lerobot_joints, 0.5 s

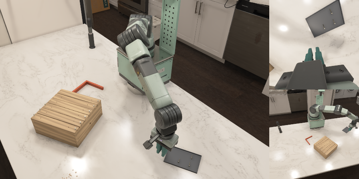R joints -43 70 36 63 -38 64 -114, 301 490 106, -5 -9 -99, -24 97 -8, 13. Camera 762 914 913, -48 -62 -62, -79 61 0
{"j1.pos": -43.2, "j2.pos": 70.4, "j3.pos": 35.8, "j4.pos": 62.9, "j5.pos": -38.1, "j6.pos": 64.1, "j7.pos": -113.9, "grip.pos": 14}

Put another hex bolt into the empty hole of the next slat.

{"j1.pos": -48.9, "j2.pos": 79.0, "j3.pos": 38.0, "j4.pos": 59.3, "j5.pos": -40.5, "j6.pos": 59.6, "j7.pos": -122.4, "grip.pos": 14}
